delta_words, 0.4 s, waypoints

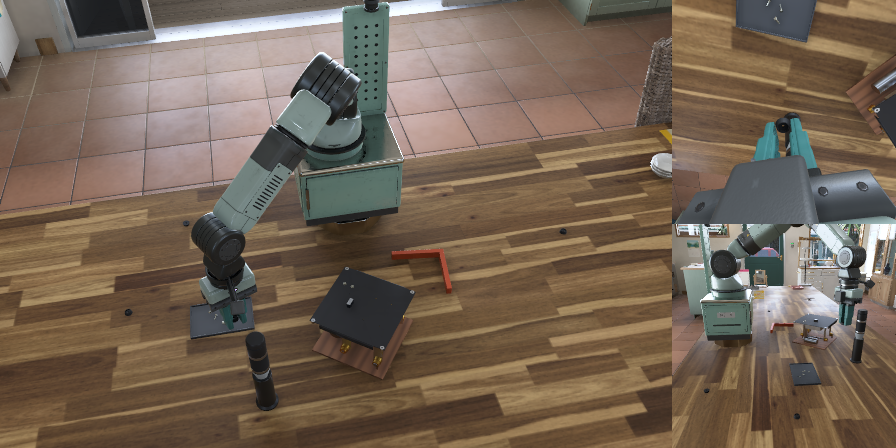R -232 1020 782, -1 100 -1, 85 1 52, 18. Camera 1213, -2 70 71, 100 3 0

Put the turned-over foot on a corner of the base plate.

R right 79 up 44 away 24 tipaway 1 cw 11 close 4
